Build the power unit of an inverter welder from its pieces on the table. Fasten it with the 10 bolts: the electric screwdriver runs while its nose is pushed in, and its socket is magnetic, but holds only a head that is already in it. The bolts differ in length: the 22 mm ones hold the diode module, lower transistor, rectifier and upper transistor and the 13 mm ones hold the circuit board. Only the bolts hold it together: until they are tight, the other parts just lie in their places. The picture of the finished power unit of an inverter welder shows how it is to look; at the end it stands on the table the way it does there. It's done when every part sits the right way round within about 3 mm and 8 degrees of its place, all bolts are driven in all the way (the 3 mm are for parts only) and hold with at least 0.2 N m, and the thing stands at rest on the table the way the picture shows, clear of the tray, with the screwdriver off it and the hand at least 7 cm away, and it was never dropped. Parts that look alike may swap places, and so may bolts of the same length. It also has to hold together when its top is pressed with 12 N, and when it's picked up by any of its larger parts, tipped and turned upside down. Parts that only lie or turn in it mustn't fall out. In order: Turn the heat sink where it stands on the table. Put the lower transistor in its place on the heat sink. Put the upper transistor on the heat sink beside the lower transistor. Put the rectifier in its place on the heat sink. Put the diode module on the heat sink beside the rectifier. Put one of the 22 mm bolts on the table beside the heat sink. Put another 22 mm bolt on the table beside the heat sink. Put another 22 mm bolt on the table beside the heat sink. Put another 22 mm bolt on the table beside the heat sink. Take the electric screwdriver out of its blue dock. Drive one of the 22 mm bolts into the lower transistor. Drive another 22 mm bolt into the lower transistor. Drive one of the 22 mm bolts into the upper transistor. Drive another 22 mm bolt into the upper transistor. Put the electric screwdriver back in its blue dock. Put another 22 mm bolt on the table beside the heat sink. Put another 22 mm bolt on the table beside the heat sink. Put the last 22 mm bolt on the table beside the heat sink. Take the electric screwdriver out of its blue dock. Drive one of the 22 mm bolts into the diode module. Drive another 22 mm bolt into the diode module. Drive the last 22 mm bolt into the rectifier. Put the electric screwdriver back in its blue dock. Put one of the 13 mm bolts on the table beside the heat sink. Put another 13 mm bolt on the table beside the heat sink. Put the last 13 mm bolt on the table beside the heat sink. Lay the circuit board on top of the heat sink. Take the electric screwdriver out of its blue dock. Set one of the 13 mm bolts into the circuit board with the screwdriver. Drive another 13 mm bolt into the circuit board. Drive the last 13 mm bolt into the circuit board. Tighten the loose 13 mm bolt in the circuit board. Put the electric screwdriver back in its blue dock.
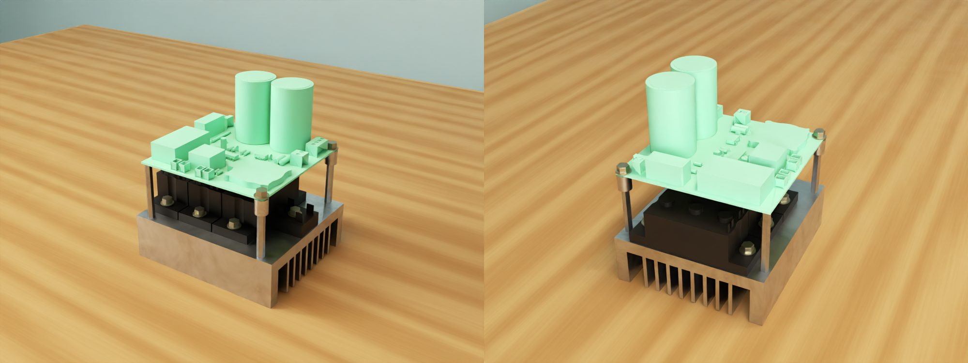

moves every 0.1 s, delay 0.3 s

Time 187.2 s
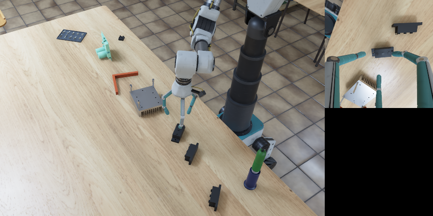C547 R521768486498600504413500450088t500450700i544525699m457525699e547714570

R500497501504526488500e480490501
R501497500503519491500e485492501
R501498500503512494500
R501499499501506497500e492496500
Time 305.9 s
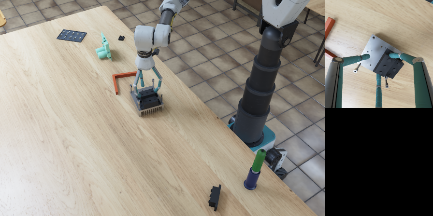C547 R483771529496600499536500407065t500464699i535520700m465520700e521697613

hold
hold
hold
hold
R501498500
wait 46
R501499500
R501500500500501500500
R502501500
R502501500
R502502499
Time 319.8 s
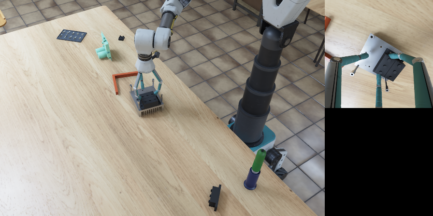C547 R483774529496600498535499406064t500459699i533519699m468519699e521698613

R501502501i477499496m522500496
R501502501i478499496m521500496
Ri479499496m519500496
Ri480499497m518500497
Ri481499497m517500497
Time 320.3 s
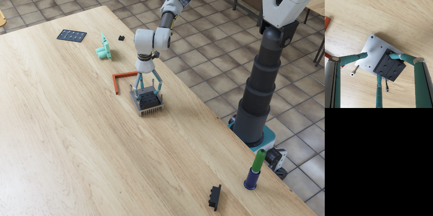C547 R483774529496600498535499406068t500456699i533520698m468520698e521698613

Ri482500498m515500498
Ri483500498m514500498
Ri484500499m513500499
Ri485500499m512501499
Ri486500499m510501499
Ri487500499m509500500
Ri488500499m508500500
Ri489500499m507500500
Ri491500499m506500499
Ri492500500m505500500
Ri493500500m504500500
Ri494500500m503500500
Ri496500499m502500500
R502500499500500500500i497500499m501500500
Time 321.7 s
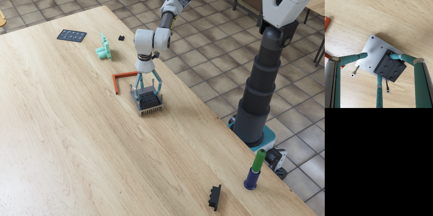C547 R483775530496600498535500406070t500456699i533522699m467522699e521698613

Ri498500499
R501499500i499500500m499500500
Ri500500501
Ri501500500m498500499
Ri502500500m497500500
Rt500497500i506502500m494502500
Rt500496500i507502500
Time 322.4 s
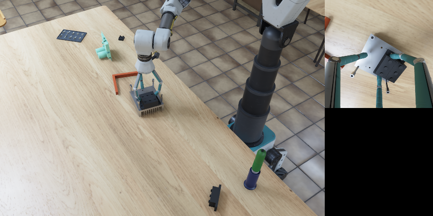C547 R483775530497600498535500406072t500456699i534522700m465522700e522699613

hold
hold
Rm499500500
hold
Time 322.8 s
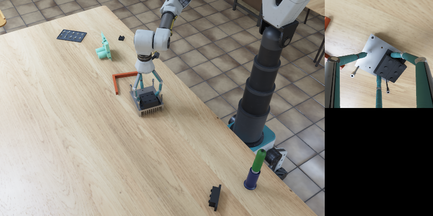C547 R483775530497600498535500406082t500452699i540524699m459524699e522699613

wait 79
R502497499
R502495500
R501488500
R501480500
R500472502500499500500
R499467507
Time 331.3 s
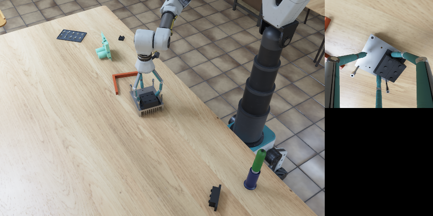C547 R483775530497600498535500406083t500452699i541524699m458524699e521698613

R495466516500496500500
R492468526500494500500
R488475538500491500500
R485482548501489500500i500499500m501500500
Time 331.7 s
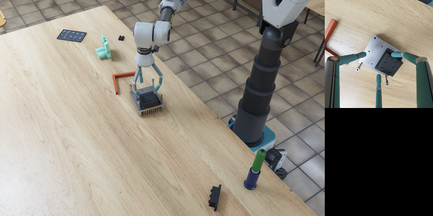C547 R482766531496600498536500407083t500452699i541524699m458524699e520696614

R482488556501488500500t500505500i494496500m506496500
R480491560501487500500t500510499i487493499m513493499
R480492562500486500500t500519497i477487496m522487496
R480493562500486500500t500499500i502502500m498501500
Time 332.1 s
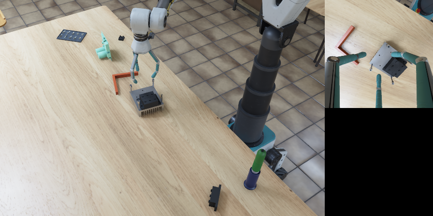C547 R478758544496600498546500411083t500452699i541524699m459524699e518690625

R480492562500486500500
R479491561500486500500t500498502i507504502m494504502
R479491561500486500500t500500501i502501501m498501501
R480491562501486500500t500501500i499499500m501500500
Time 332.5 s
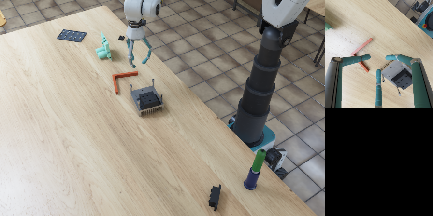C547 R471756565497600497559500419059t500462698i530517698m470517698e520681641

R480492563501486500500t500499500
R481494563500486500500t500503500i498499500m502499500
R480494562500486500500t500505499i494496499m506496499
R480495562500486500500t500514497i483490496m517490496
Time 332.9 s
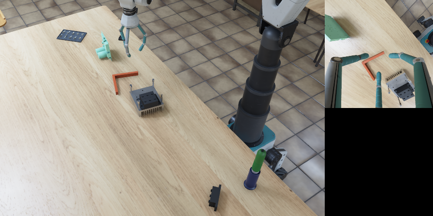C547 R464754585498600497572500430067t500460699i534520699m466520699e523671654

R479495562500486501500t500523495i471483492m529483492
R479497563501486501500t500522495i475485492m525485492
R479498563501487501500t500490503i514508504m486508504
R479498562500487500500t500488505i517510507m482510507
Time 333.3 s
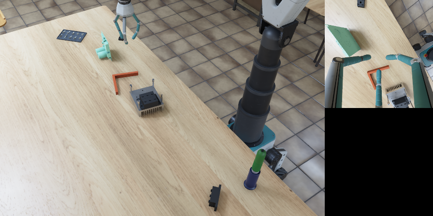C547 R457752606498600497582499443039t500472697i521512697m479512697e527660663

R480499561500486500500t500486504i518511506m481511506
R480501560500486501500
R482508557501487501500
R483516553501488501500i502501500m499501500
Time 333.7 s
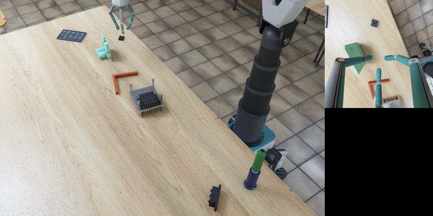C547 R449752627499600496590499456042t500472699i523513699m476513699e530654667

R486526545501490500500t500499500
R488533539501491500500
R491535530501493501500
R494532524501495501500
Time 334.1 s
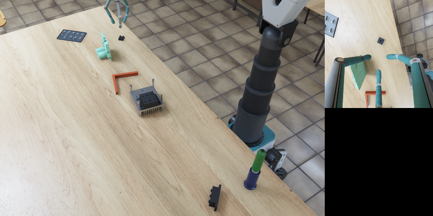C547 R443756646499600496596500470052t500468700i528516700m472516700e530653668

R497524516501496501500
R499516511
R500508505
hold
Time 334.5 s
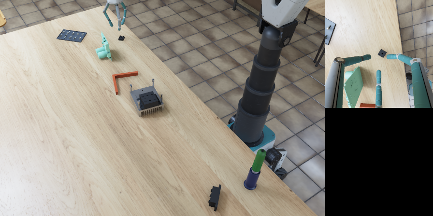C547 R439768657500600496598499478053t500467700i528516700m472516700e528661663

hold
hold
hold
hold
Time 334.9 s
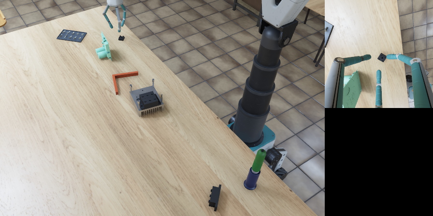C547 R438771659500600497598500480053t500467700i528516700m472516700e527664661

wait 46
R503501499
R503506499
R504514499499501500500
R505522499499502501500
R505527499
R504528499500502501500
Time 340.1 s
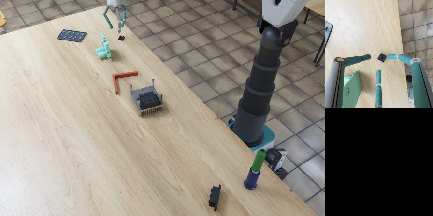C547 R439772659500600497598500480053t500467700i528516700m472516700e527665661

R503524499
R502519499
R502513499
R503508499
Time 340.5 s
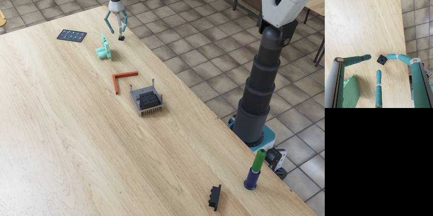C547 R439781658499600496597500478053t500467700i528516700m472516700e527670658

hold
hold
hold
hold
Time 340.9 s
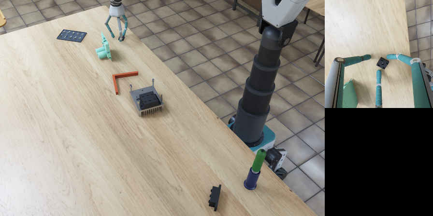C547 R439787658499600496597500477053t500467700i528516700m472516700e526674655

R502498499
hold
Rt500502500i498499500m502499500
Rt500505499i494497499m506497499
Rm506496499
Rt500500501i500501500m499500500
Rt500500501i501500501m499500501
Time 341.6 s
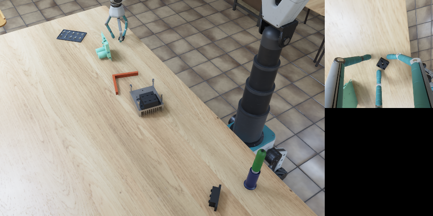C547 R439787658499600496597500477052t500468700i528516700m472516700e526674654

hold
R503498499t500503500i498498500m502499500
Rt500505499i495497499m505498499
R504498500t500506498i494497498m506497498
Rt500505499i495497499m506497499
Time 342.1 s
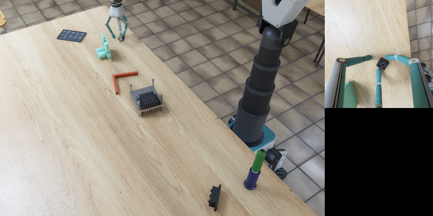C547 R439787658499600496597500477044t500471700i525514700m475514700e526674654

Ri496498499
Rt500502500m503498500
Rt500502500i496499499m504498499
hold
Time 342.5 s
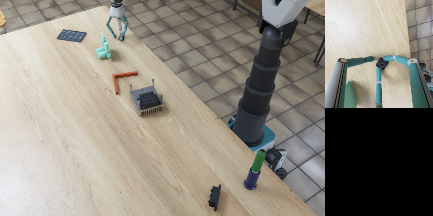C547 R440788658499600496597500477032t500478698i520511699m481511699e526674655

hold
hold
hold
hold
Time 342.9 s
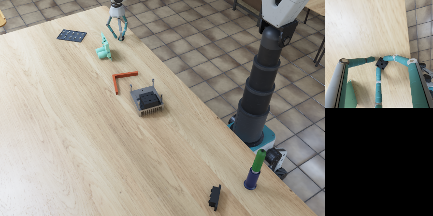C547 R440788658499600496597500477029t500480698i519510698m481510699e526674655

hold
hold
hold
hold
R503498499
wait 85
R502497499
R502496499
R502494499
R502488499
R502481499
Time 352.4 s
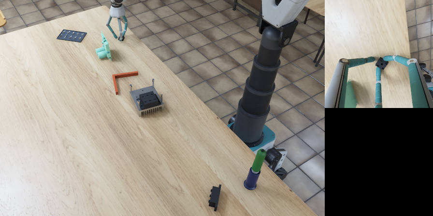C547 R440788658499600496597500477029t500481698i519510698m481510699e526674655

R503470497500501500500
R505462494e502477515
R507453488500503500500
R508448483500504500500
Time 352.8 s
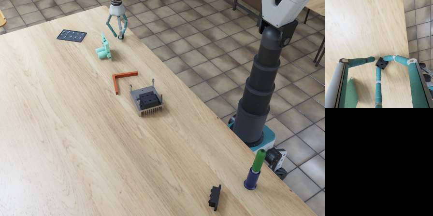C547 R440784658499600496597500477029t500481698i519510698m481510699e527672656

R510446475500506500500
R512446469500507500500
R514450462499509499500
R515456458499510499500
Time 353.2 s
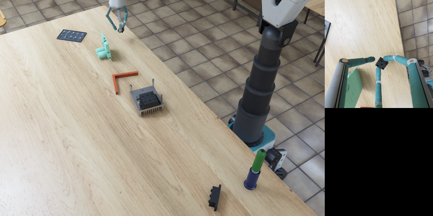C547 R441769654498600497596501474029t500481698i519510698m481510699e529662664

R517466452499512499500
R519474447500513499500
R521483442500514500500
R522490440500515500500
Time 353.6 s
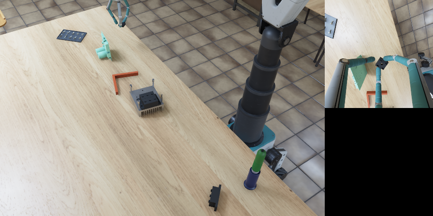C547 R445753642498600497593501464029t500481698i519510698m481510699e531651669

R524496438500515500500
R523498437499515499500
R523500436499515499500
R522502436500515500500
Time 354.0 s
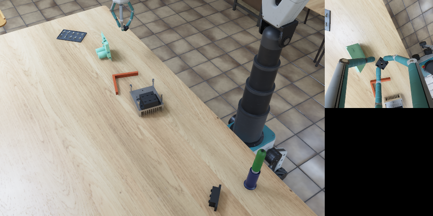C547 R451748623497600497586501449029t500481698i519510698m481510699e531651669

R523504436500516500500
R522504436500516500500
R522505436500515500500e487530470
R522506436500515500500
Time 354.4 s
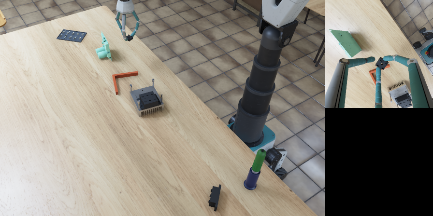C547 R458749601497600498576501435029t500481698i519510698m481510699e527659663

R522506436500515500500
R522506436500515500500
R523506436500515500500
R523506437500515500500
